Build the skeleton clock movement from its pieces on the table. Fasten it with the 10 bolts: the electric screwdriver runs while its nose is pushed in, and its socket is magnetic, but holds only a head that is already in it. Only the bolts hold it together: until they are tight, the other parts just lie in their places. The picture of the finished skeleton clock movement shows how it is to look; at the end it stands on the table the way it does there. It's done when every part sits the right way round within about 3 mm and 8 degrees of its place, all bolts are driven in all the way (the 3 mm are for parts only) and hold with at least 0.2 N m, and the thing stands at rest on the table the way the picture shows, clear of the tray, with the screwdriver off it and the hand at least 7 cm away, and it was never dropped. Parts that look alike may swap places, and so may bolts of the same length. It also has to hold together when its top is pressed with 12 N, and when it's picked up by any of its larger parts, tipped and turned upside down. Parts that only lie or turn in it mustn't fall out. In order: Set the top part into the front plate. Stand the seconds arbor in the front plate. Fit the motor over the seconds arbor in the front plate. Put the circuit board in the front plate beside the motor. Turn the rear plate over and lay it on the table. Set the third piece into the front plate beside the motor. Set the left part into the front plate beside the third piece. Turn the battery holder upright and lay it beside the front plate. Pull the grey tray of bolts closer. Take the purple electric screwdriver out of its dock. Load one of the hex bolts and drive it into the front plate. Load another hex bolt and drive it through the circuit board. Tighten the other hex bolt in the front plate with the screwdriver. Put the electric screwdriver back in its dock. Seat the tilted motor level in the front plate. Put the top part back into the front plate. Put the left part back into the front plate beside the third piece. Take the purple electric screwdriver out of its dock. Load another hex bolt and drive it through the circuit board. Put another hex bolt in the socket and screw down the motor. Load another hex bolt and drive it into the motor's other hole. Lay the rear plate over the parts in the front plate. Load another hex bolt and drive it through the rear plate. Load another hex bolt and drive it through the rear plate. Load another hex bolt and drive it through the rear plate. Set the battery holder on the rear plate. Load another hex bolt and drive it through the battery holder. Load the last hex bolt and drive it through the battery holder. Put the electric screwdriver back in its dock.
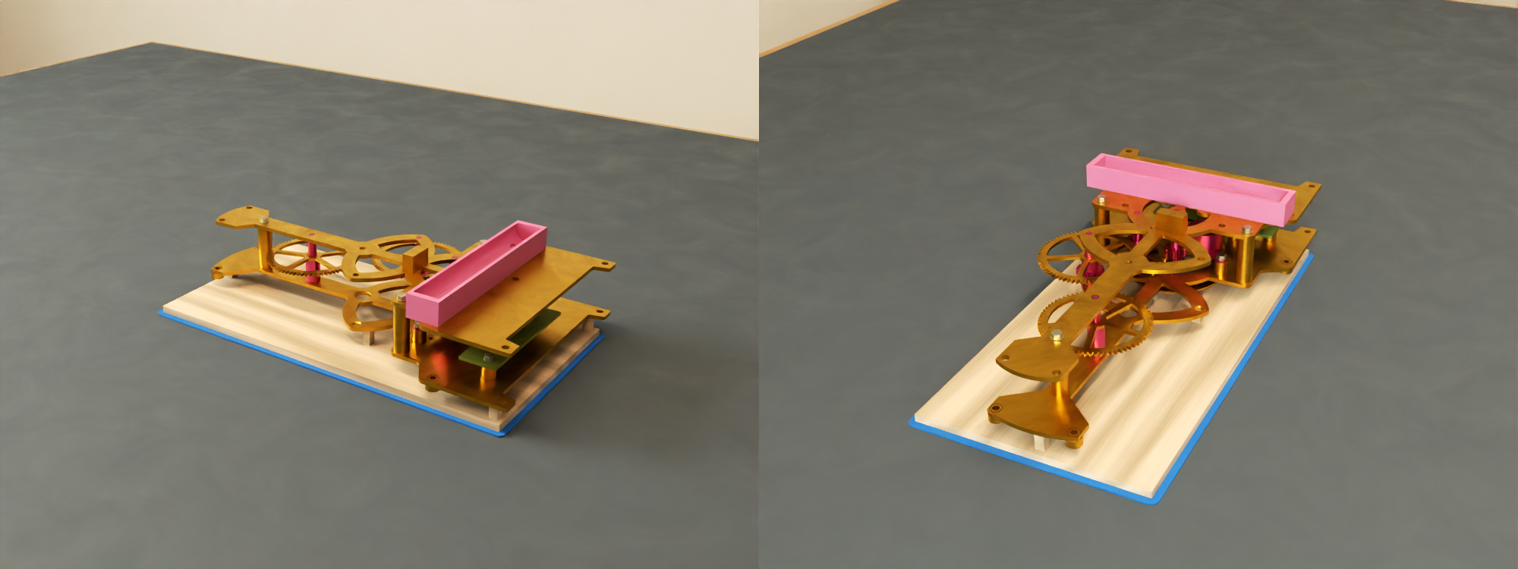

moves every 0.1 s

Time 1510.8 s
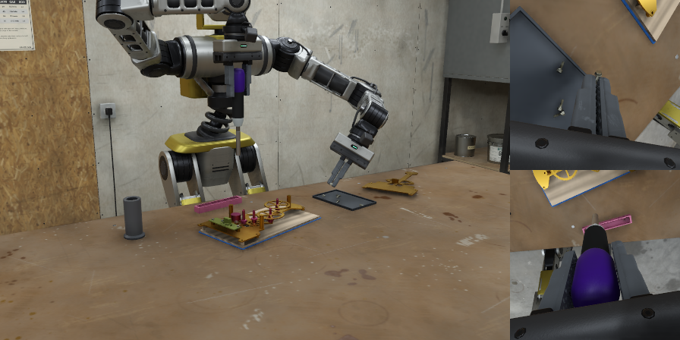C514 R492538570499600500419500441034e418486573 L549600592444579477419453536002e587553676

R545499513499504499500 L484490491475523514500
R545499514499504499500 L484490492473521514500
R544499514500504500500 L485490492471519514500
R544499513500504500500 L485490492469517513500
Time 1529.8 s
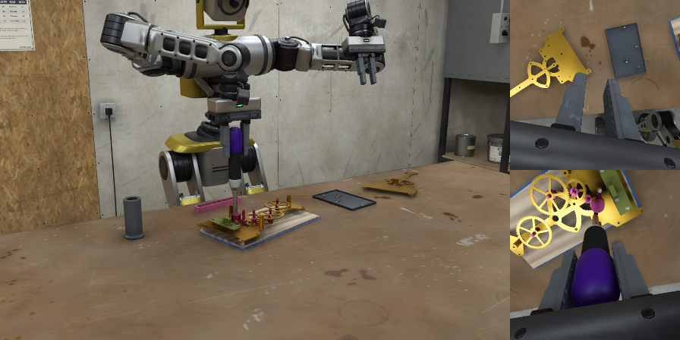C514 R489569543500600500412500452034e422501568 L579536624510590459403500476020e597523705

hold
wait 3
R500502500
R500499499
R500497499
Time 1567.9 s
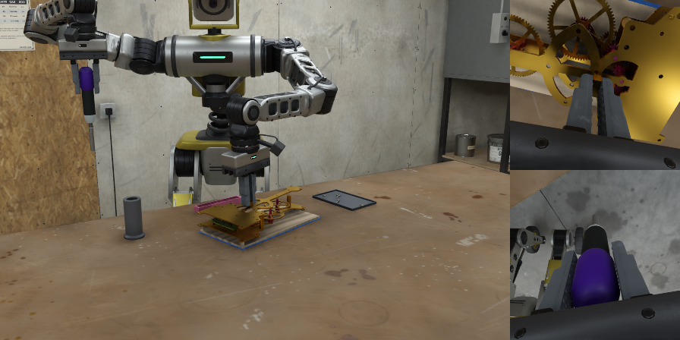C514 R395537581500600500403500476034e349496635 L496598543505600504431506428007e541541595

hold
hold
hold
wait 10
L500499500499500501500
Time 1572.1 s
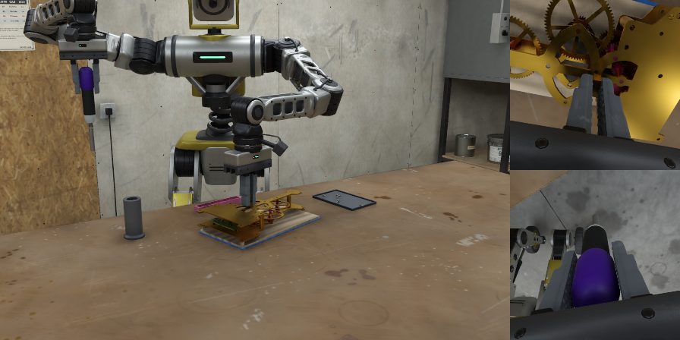C514 R395537581500600500403500476034e349496635 L496598543500600499431500428007e545542597

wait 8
L500500500500500500500
L500499500502500499500
L500498499502500498500
L501499499
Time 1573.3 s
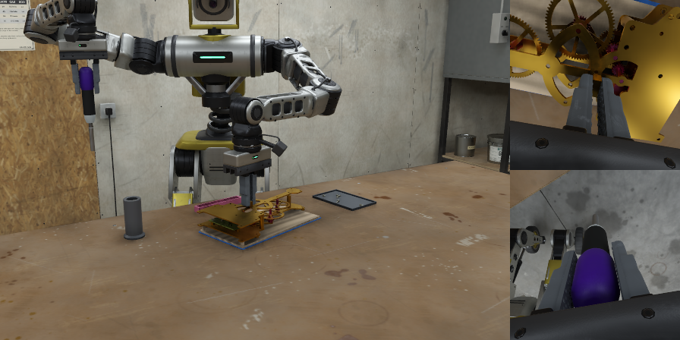C514 R395537581500600500403500476034e349496635 L496598543501600502431502428007e543542596

hold
hold
hold
L500499500499500501500
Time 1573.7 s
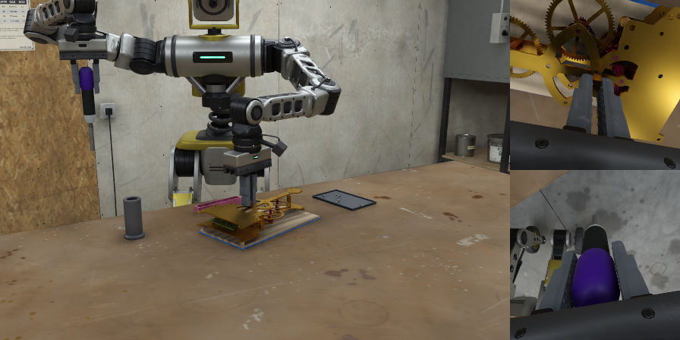C514 R395537581500600500403500476034e349496635 L496598543501600502431502428007e543542596

L500500500498500501500
L500500500498500502500
hold
L500500500499500500500
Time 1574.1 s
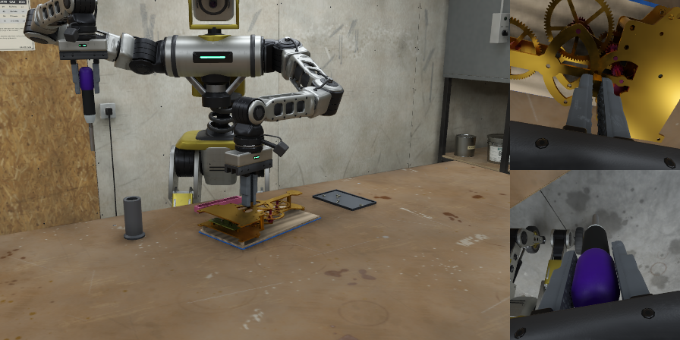C514 R395537581500600500403500476034e349496635 L496598543499600500431499428007e545542597

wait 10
L500499500
L500498500
hold
hold
hold
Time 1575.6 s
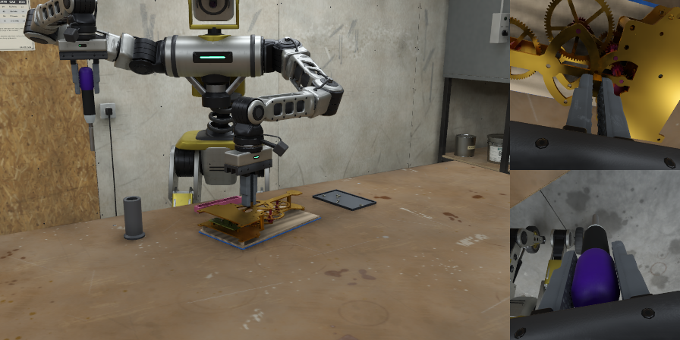C514 R395537581500600500403500476034e349496635 L496598543500600499431499428007e545542597

hold
L500499500
hold
hold
L500499500
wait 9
L500498500
hold
hold
L500499500
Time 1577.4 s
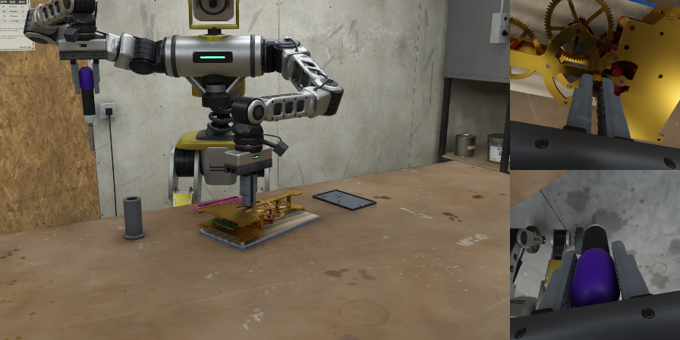C514 R395537581500600500403500476034e349496635 L496598543500600499431499428007e545542597

L500500500
hold
hold
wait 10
L500499500
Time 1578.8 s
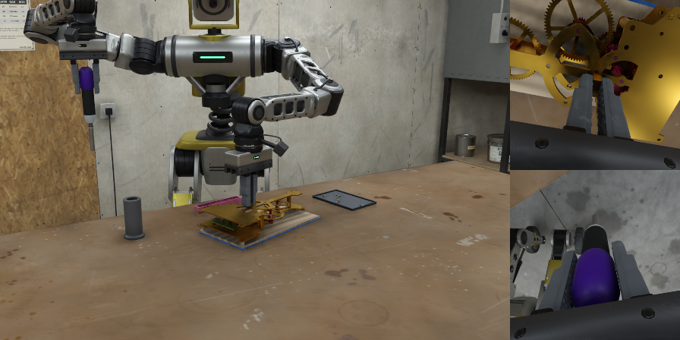C514 R395537581500600500403500476034e349496635 L496598543499600499431499428007e545542597

L500498500
hold
hold
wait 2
L500499500
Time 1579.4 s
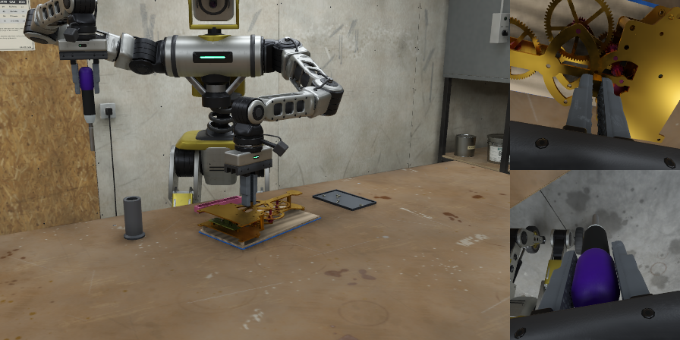C514 R395537581500600500403500476034e349496635 L496598543500600499431499428007e545542597

hold
hold
hold
hold
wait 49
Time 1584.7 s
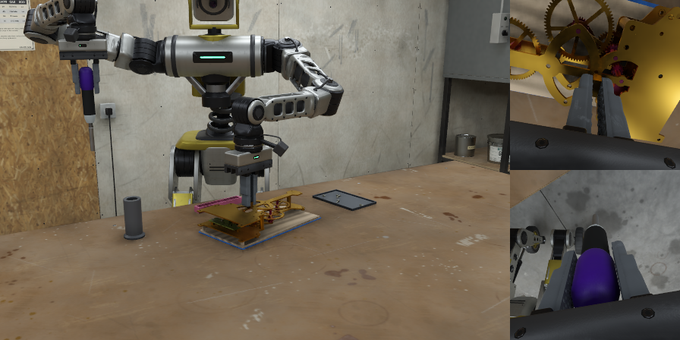C514 R395537581500600500403500476034e349496635 L496598543500600499431499428007e545542597

L500499499500499500514
L500499499500499500505
hold
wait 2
L500499501
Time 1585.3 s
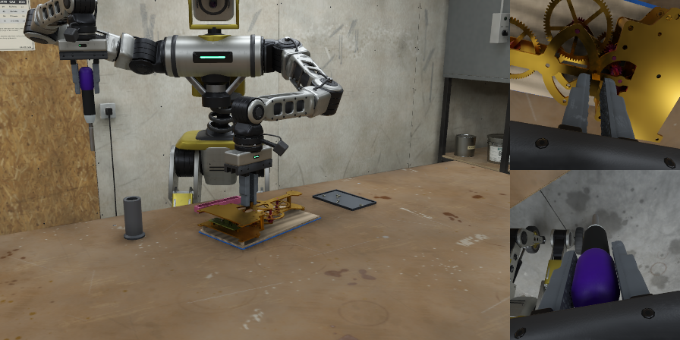C514 R395537581500600500403500476034e349496635 L496598543500600499432499427012e545542597

L500496501
L500493500
L500490500
L499485501
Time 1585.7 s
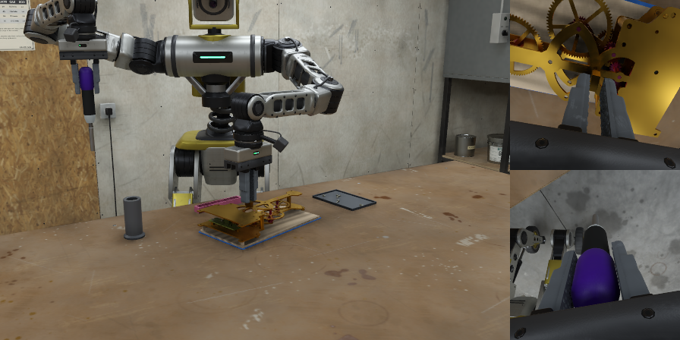C514 R395537582500600500403500476034e349496635 L496596543500600499432499427012e545541597

L499481501
L499480500
L500481500
L501484500
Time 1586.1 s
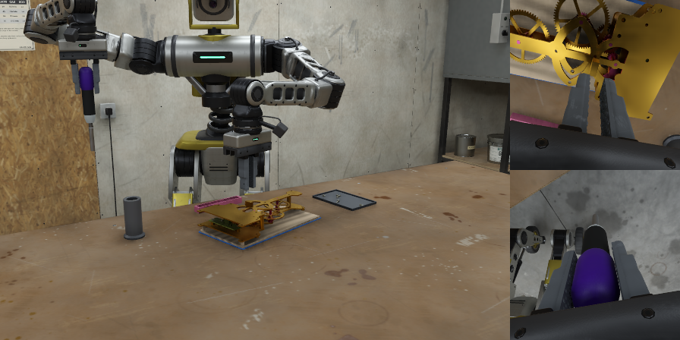C514 R395537582500600500403500476034e349496635 L496588543500600499432499427012e546537596

L501487500500500500540
L500493501500500500540
L500498500500500500540
L500500500500500500514
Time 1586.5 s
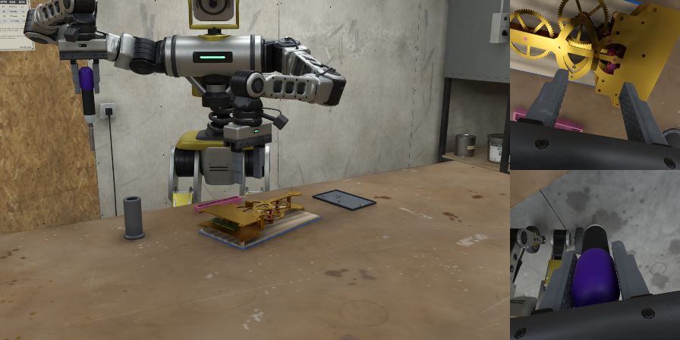C514 R395537582500600500403500476034e349496635 L496583543500600499432499427052e546536595

hold
hold
hold
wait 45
B500500502
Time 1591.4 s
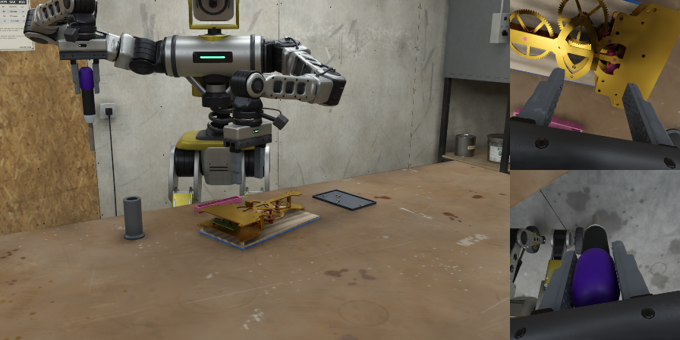C514 R395537582500600500403500476034e349496635 L496584543500600499432499427060e546536595

R503499498500499500500 L504500501 B500500511
R509499494500497500500 L512500503500498500500 B500500525
R517499489500496500500 L522500505500495501500 B500500540
R522498487500495500500 L528501507500494501500 B500500553
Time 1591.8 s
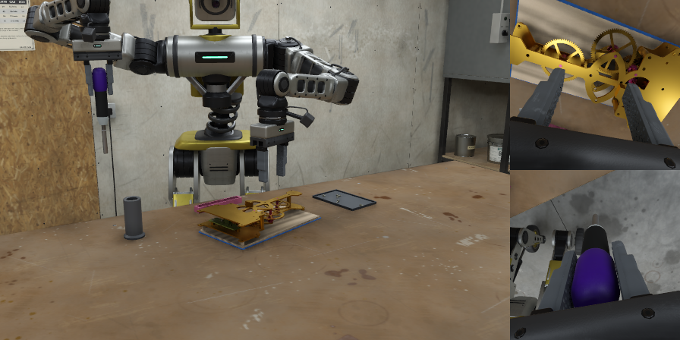C514 R405538574500600500406501466034e354495624 L510583547500600499440499420060e556536603

R522499488500494500500 L527501509500494500500 B500500562
R519499491500495500500 L522500509500495500500 B500500568
R514499494500496500500 L516499508501496500500 B500500571
R510499497499497500500 L510500507 B500500572
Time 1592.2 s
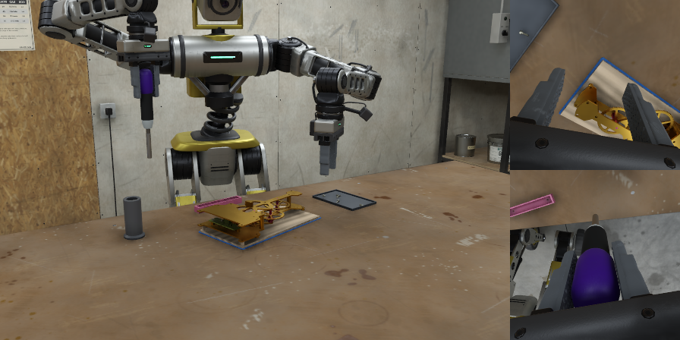C514 R440537560500600501421501439034e374492597 L548584565500600499467499406060e576536628

R505499499 L504500504500499500500 B500500569
R498499501 L499500500500500500500 B500500562
R491498501500502500500 L493500494500502500500 B500500552
R485499501500504500500 L487499489500504500500 B500500540
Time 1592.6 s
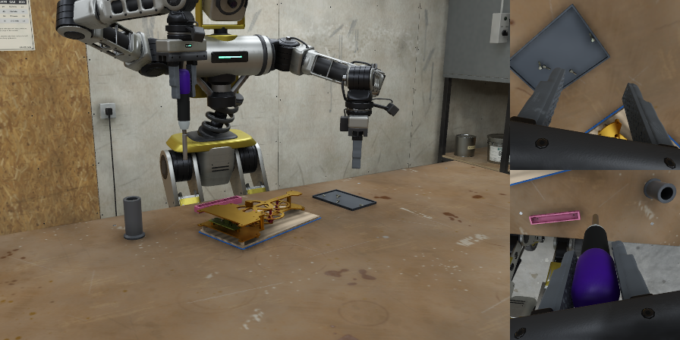C514 R460537557500600500432500427034e391493581 L565584580499600499482499402060e584537649

R480499502500505500500 L483499485500505499500 B500500526
R476499503500506500500 L480500481500505499500 B500500511
R475499503500506500500 L479500480500506500500
R478499502501505500500 L482499484500505500500
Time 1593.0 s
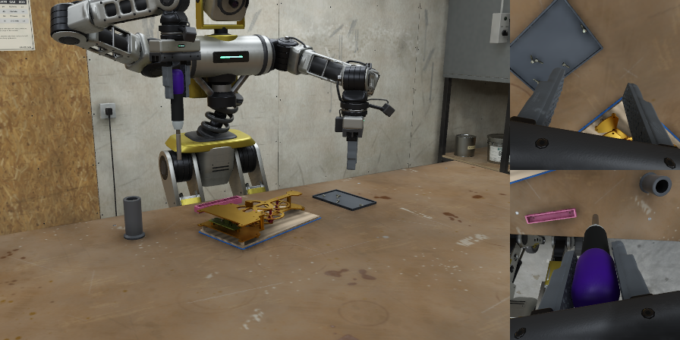C514 R454537558500600500428500430034e387495581 L560584575500600499477499403060e579536647

R487499502501503500500 L489500490500503500500
R495499501 L496500496
R498499501 L499500499
hold
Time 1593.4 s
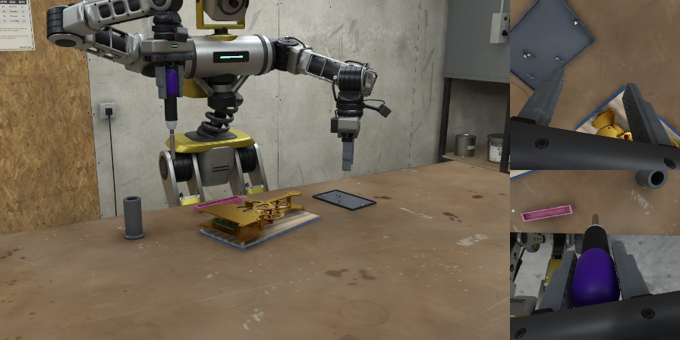C514 R451537558500600501427501432034e384497582 L558584574500600499476499403060e576536644

R500499500
hold
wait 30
L500500500500500500540
L501502505500495500540
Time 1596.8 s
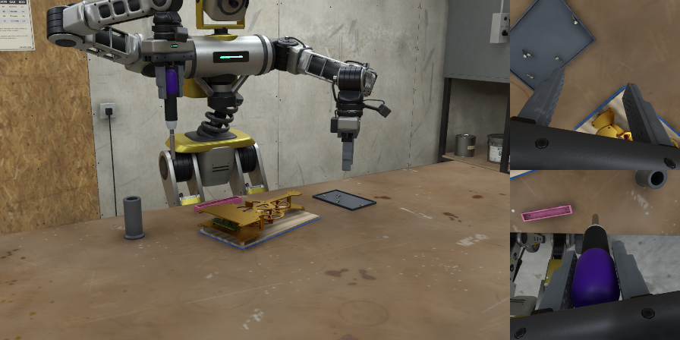C514 R451537558500600501427501432034e384497582 L558584574500600499476499403060e577536644

L502506514500488500540
L505510522500481500514
L508513527500476500500
L509514529501474500500
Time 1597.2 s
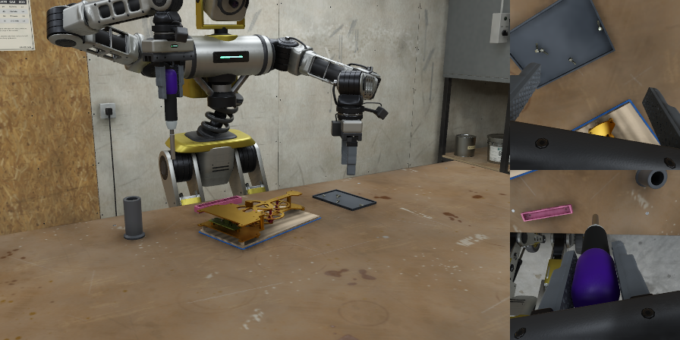C514 R451537558500600501427501432034e384497582 L560587580500600499497499400104e582539651

L508513528501474500500
L506511525501476500500
L505510522501480500500
L504508517500484500500
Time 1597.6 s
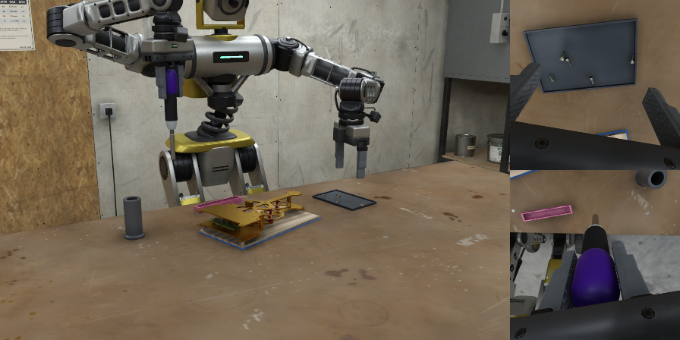C514 R451537558500600501427501432034e384497582 L563593593500600500537500407104e586543661

L503506512500489500500
L502504508500493500500
hold
hold
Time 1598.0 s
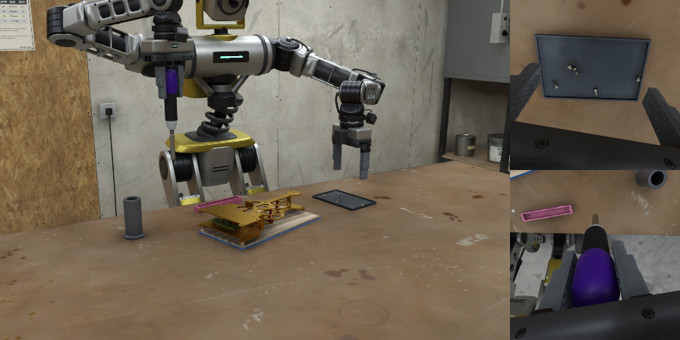C514 R451537558500600501427501432034e384497582 L564594597500600499547499412104e587544665

hold
hold
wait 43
L498501498500497500460
L491506491500488500460
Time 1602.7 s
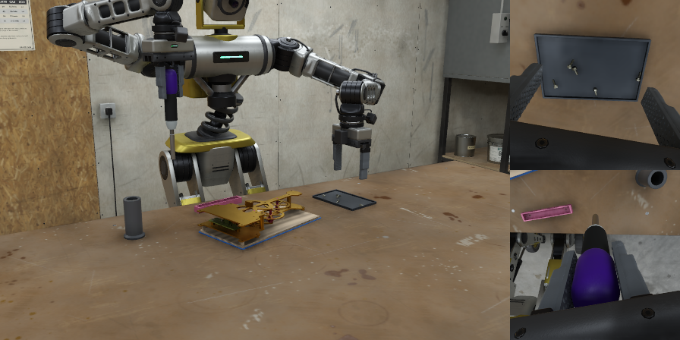C514 R451537558500600501427501432034e384497582 L564595596500600500549499413086e587545665

L484510486500479500460
L482513485500477500460
L486514487500480500466
L491516492500488501500
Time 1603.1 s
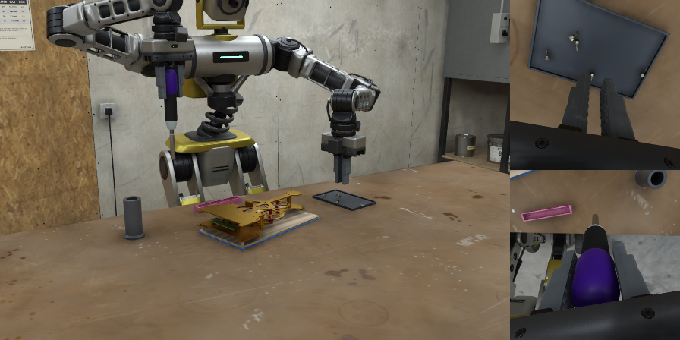C514 R451537558500600501427501432034e384497582 L557600590500600500573500432012e582549658

L496515497
L499508500500499500500
L500502500
hold
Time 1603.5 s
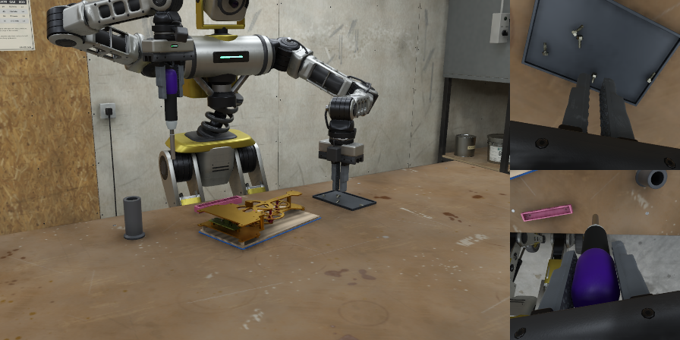C514 R451537558500600501427501432034e384497582 L556604590500600500576500435012e581550657

hold
hold
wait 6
L500503501500501500500
L501511501500503500500
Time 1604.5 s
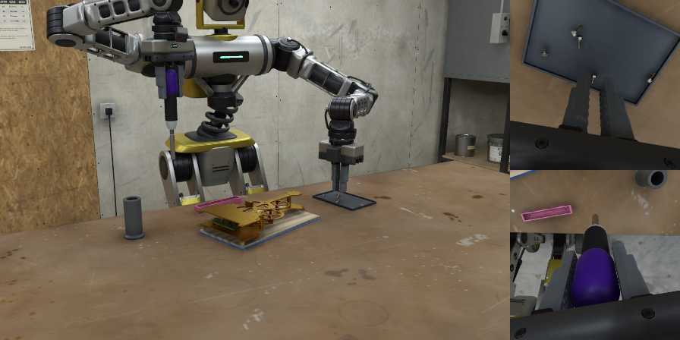C514 R451537558500600501427501432034e384497582 L556605590500600500575500434012e581551657

L502517501500505500500
L501516501
L501513500
L500509500
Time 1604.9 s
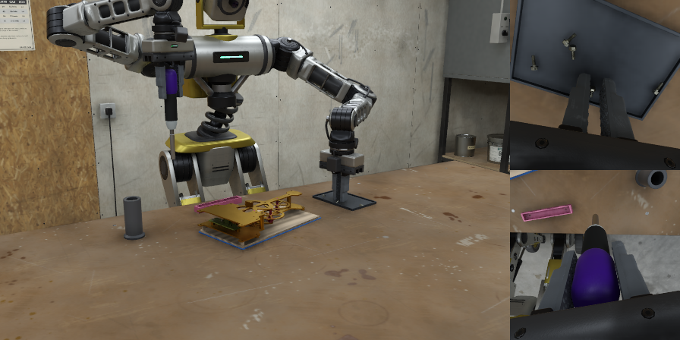C514 R451537558500600501427501432034e384497582 L557611590500600500572500431012e580553658

L499506500
hold
hold
L500502500500500500497
hold
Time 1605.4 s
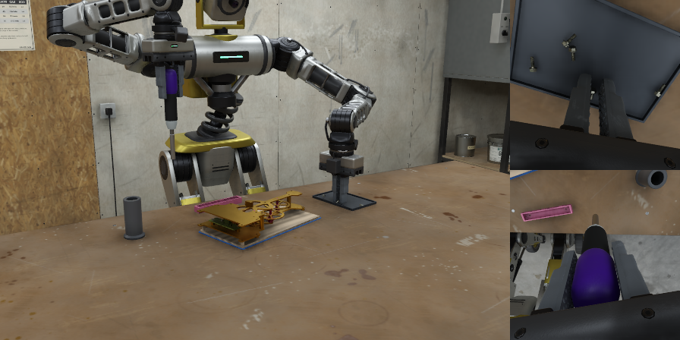C514 R451537558500600501427501432034e384497582 L557612590500600500572500431008e579553658

L500502501500500500497
hold
hold
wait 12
L502499502
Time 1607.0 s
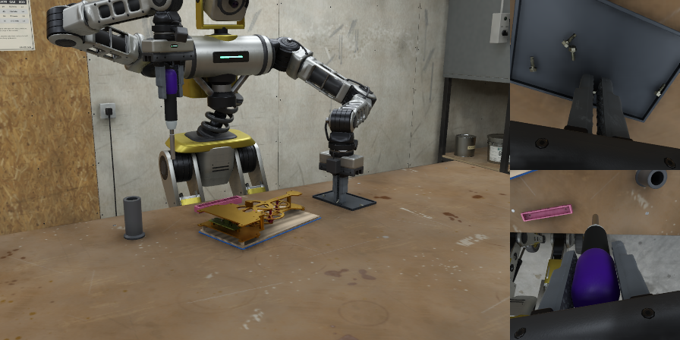C514 R451537558500600501427501432034e384497582 L557612590500600500572500431006e579553658

L505495506
L507494507
L504500504
L501506502
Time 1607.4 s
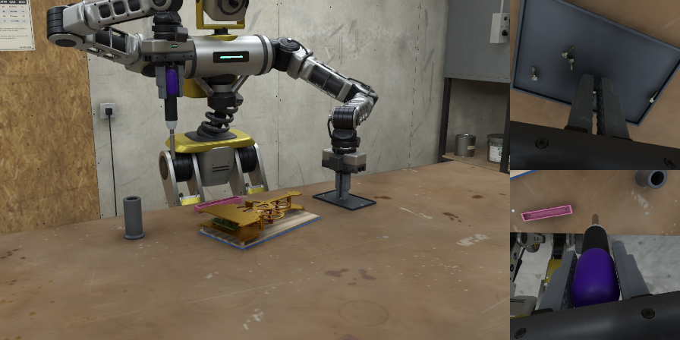C514 R451537558500600501427501432034e384497582 L559611592500600500572500431006e581553661

hold
L500501500500500500505
hold
hold
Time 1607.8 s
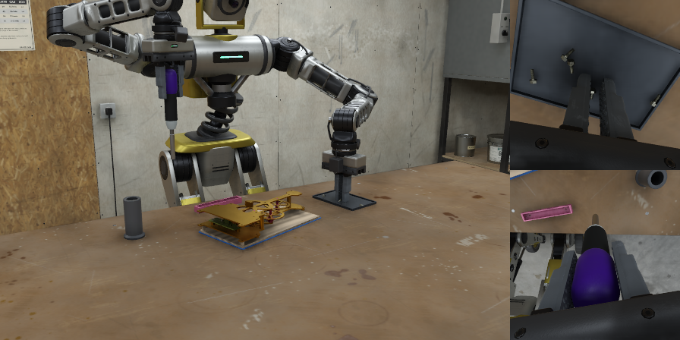C514 R451537558500600501427501432034e384497582 L559612592500600500572500431011e581553661

hold
hold
hold
L498500498
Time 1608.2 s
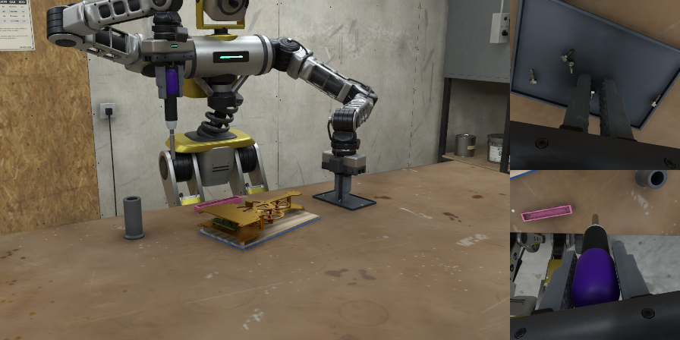C514 R451537558500600501427501432034e384497582 L559612592500600500572500431011e581553661

L495500494
L492500492
L493501492
L495501495
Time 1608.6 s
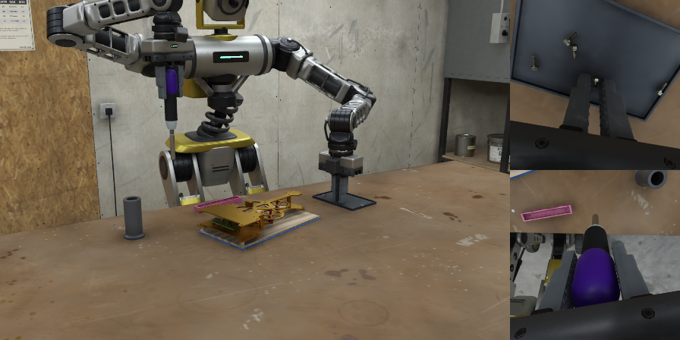C514 R451537558500600501427501432034e384497582 L556612589500600500572500431011e579553658

hold
hold
L499501500500500500497
hold
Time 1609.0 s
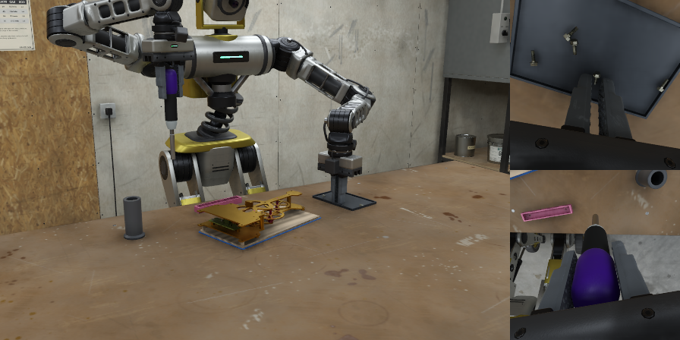C514 R451537558500600501427501432034e384497582 L555612589500600500572500431006e579553657

L500501500500500500497
hold
hold
hold
